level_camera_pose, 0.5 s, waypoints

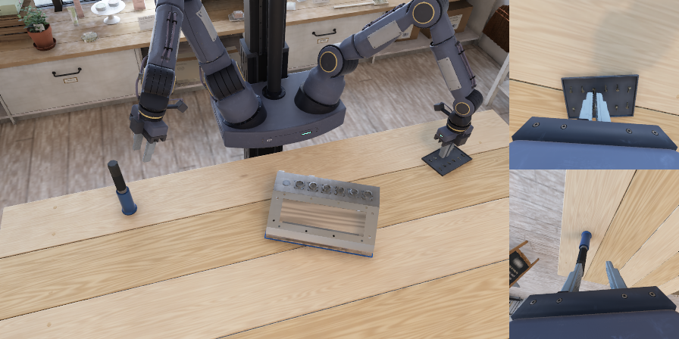R -314 836 816, -34 92 -18, 62 7 -78, 44. L 648 1062 1023, 0 100 0, 91 -1 41, 6. Base. Camera 1092, 0 75 67, 100 1 0
R422709454466592482562507422044 L662765506500600500591499541006 B500500500

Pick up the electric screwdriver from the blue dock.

R405711454465593486537501407044 L662765506500600500591500541008 B500501500
